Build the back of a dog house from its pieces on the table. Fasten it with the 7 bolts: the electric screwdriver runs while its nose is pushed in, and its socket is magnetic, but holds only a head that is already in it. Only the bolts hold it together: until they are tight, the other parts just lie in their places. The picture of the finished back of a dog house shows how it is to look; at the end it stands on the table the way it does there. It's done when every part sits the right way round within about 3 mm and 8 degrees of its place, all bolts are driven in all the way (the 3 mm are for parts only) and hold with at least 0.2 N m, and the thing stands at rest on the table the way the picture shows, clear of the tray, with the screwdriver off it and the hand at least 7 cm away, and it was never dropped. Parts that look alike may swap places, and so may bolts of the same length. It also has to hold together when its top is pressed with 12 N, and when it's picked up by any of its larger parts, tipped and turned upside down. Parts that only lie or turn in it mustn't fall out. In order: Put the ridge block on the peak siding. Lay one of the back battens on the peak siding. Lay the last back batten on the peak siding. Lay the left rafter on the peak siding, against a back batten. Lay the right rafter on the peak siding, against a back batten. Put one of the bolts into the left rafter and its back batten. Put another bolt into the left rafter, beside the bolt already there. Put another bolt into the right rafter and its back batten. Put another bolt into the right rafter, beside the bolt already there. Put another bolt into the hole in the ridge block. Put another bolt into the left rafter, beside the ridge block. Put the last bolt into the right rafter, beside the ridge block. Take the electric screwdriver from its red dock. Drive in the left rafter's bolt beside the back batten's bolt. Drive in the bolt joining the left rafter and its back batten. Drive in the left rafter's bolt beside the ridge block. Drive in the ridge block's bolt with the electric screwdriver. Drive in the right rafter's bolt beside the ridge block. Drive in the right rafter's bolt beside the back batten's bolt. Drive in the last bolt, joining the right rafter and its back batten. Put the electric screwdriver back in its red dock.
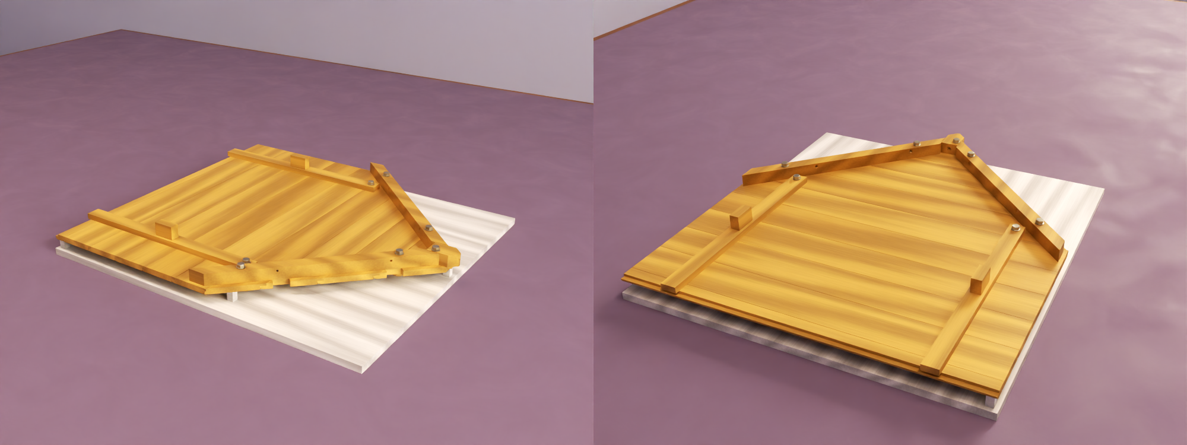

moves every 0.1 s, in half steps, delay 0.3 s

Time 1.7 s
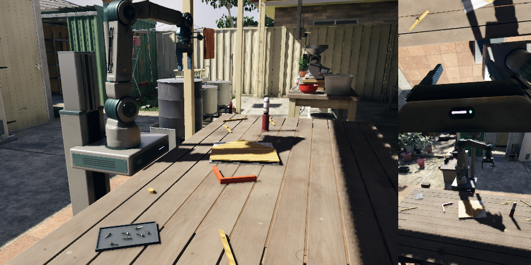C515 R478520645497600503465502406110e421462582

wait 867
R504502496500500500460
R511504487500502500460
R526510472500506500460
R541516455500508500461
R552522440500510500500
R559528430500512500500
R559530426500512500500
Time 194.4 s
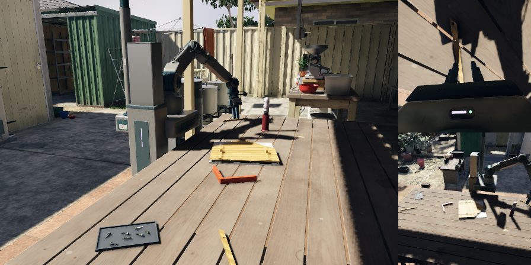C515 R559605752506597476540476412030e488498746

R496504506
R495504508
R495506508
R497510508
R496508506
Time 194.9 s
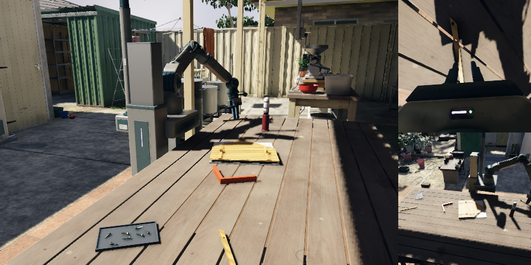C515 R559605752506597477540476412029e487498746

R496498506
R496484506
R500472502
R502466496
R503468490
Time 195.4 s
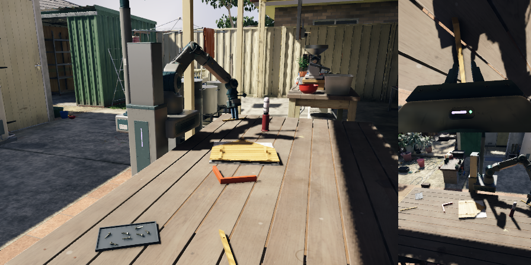C515 R558607755506597476540476412030e487499747

R505474490
R504486494
R502496498
hold
hold
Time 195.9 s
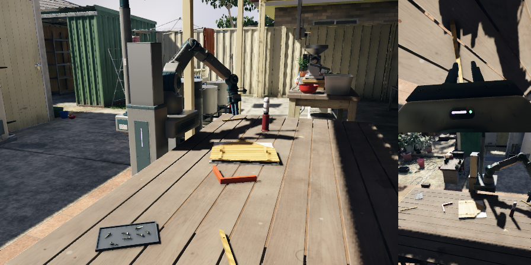C515 R558599753506597476540476412030e486494745

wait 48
R494508496
R487516493
R483524493
R484526495
R490522497
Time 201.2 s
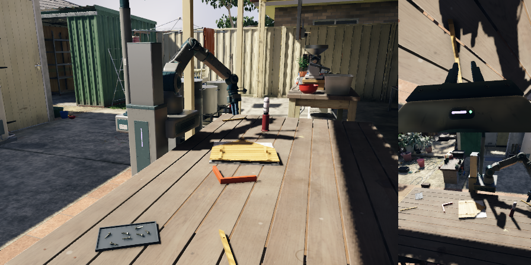C515 R558600753506597476540476412030e485494744

R496516498
R500512498
hold
R500504500
hold
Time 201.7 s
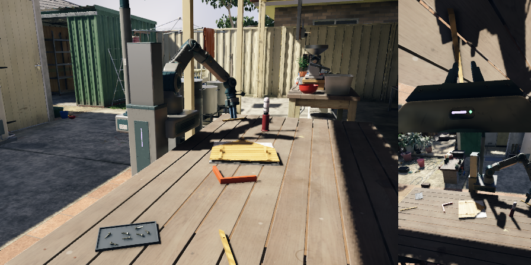C515 R555605752506597476540476412030e485496746

R498504502
R496504506
R497504508
R495506508
R497510508
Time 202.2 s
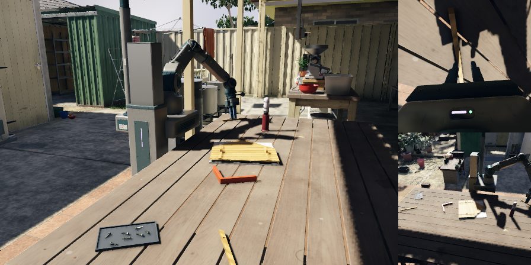C515 R555605752506597477540476411029e485496746

R497510508
R496498506
R497484508502500500500
R496474506506500502500
R498470504512500505500e507468481
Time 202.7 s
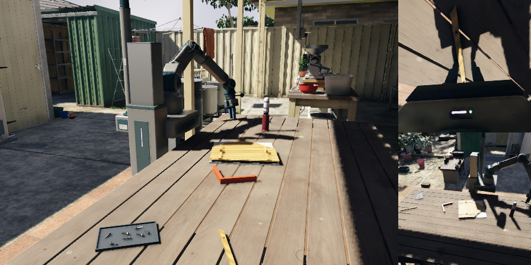C515 R554607755506597476540476412030e484498747

R498468504523500510500
R498468504529500514500
R500474502527500512500
R500484502519500509500
R498492502508500505500
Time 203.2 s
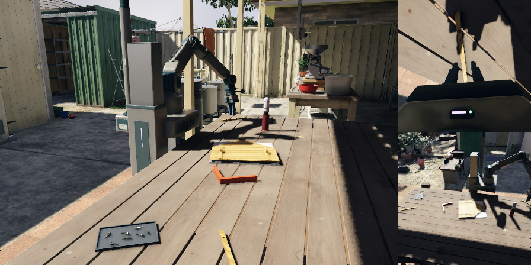C515 R553600756501599489541489409030e486490742

hold
hold
hold
hold
hold
hold
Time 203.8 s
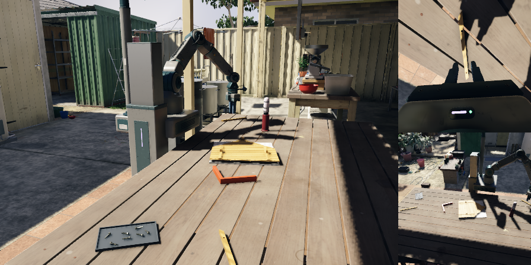C515 R553597756496600500541502409030e492483735

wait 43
R502502500
R506512502
R510524503
R516536505500498500500
R517542507
R510540505502498500500
R504530502
R502516500
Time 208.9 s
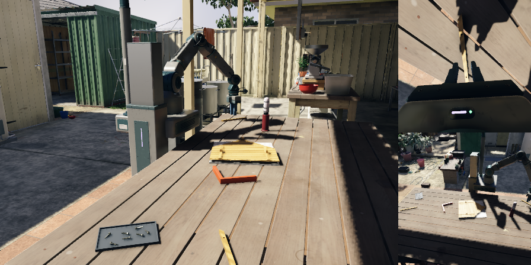C515 R556602756496600500542502409030e494487736

R500508500
R500504500
hold
hold
R500498500500500500470
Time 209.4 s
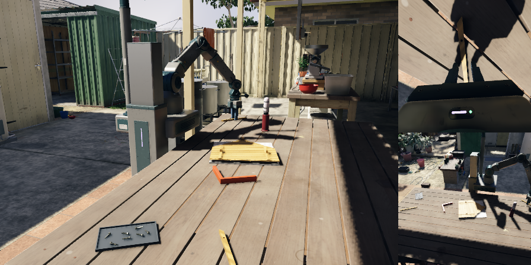C515 R557609757496600501542502409030e498491737

hold
hold
hold
hold
hold
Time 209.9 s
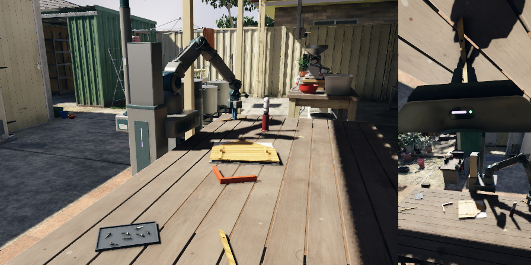C515 R557609757496600501542503409009e498491737

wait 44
R500494500
R500480500
R495464490500502500500
R490450475500506500500
R485454453500512500500
R477470426498518500500e482454473
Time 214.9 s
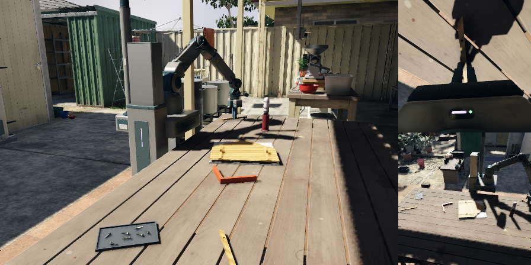C515 R557606757496600501542502409009e497490737

R471486408498522502500
R471492402500524502500
R470494398500526500500
R468496398500526500500e497464462
R471496400498524500500
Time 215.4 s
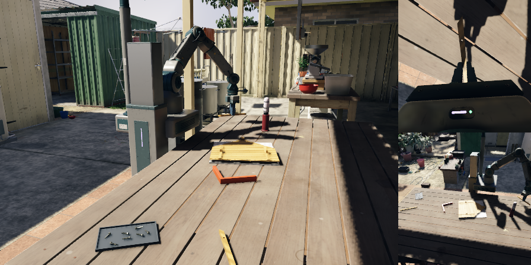C515 R551598740496600501528502404009e493478730

R473496400498524500500
R476494397500526500500
R478494397500526502500
R482494397500524502500
R489496399500524500500
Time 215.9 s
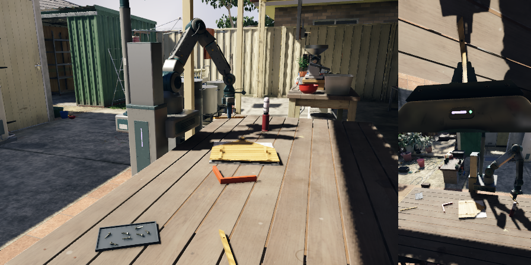C515 R542597713496600502505502400009e493468719

R495496398500526500500
R501496398498526500500e525494460
R507496399498526500500
R511496399500526500500
R519496396500524502500
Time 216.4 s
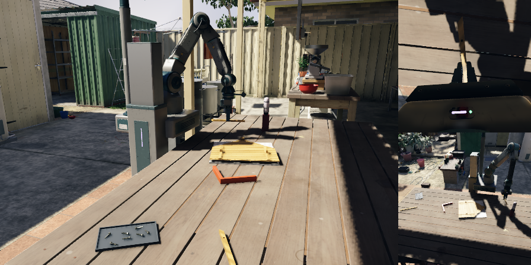C515 R538595685497600504481503402009e499462704

R524496396500524502500
R529496400498524500500
R533494401498524498500
R537494403500524500500
R541494403500524500500
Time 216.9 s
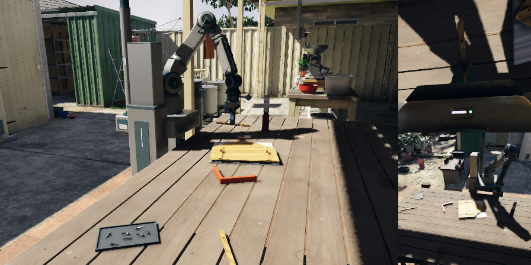C515 R541594658497600505459503409009e509463692

R543494403500522500500e546532469
R543494405498522500500
R543496407498524500500
R543496407500524500500
R541496407500522498500
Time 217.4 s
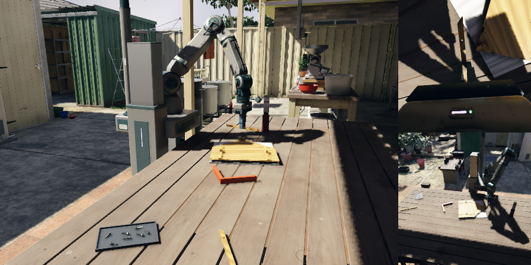C515 R551593633498600505441503420009e520469682

R541496407500522498500
R536508421500520500500
R526528440500514500500
R515538465500508498500
R507536485
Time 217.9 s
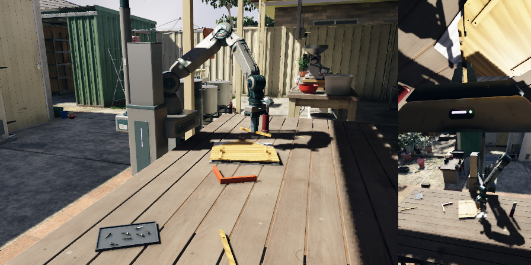C515 R562592608499600505425503434009e532479670

R502526498
R500512502498500500500
hold
hold
hold
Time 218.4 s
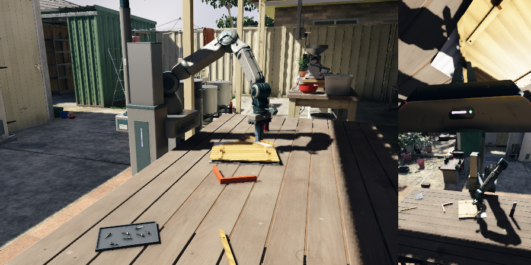C515 R565600602499600505421503438009e538487663

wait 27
R502504498
R502508498
R502512498
R502512500
R500508500
R498506500
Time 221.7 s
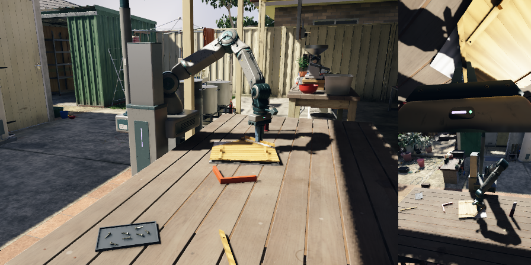C515 R565601602499600505421502438009e538488663

R496506500
R498508500
R500508500
R500506500
hold
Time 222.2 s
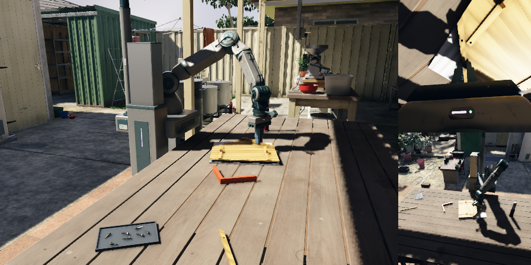C515 R565603602499600505421502438009e539489662

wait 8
R500502500
R500500500500500502515
R500500500500500502510
hold
hold
R498496500
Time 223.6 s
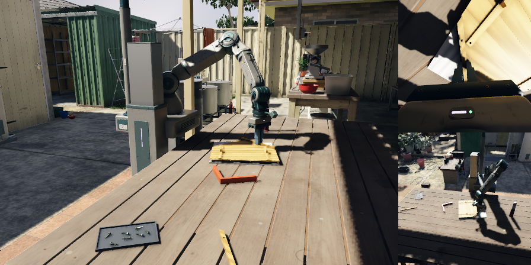C515 R565604602499600505421502438010e539490662

R500488500e498496506
R500478500
R500470500
R500460500
R500450502
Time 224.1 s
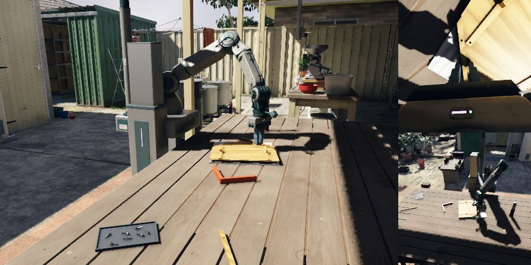C515 R565603602498600505421502438019e539489663

R500450500
R500460500
R500476500
hold
hold
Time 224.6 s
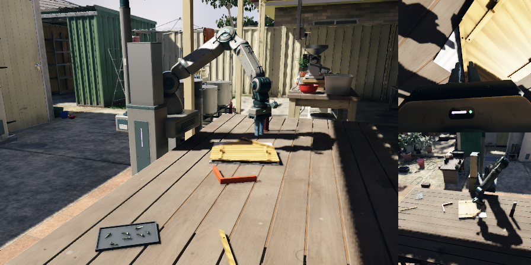C515 R565592602499600505421502438019e535483665

hold
hold
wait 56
B499500500
B494500500
B487500500
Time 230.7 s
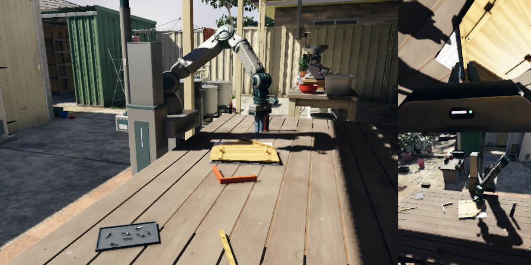C515 R565589602498600505421502438019e534482666

B478500500
B470500500
B462500500
B456500500
B450500500
